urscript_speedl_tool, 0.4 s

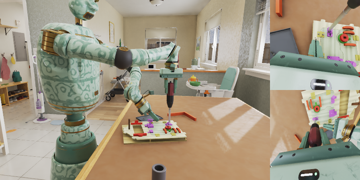R 190 196 926, 1 100 -1, -99 1 -12, 34. L 126 371 970, 69 73 -1, -2 0 -100, 2. Base. Camera 410, 0 20 98, 100 0 0

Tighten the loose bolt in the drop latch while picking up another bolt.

speedl(in_tool([0.000, 0.000, -0.017, 0.00, 0.00, 0.00]), a=5) # right
rq_move(198) # right
speedl(in_tool([0.000, 0.000, 0.000, 0.00, 0.00, 0.00]), a=5) # left
rq_move(255) # left
set_base([0.000, 0.000, 0.000])
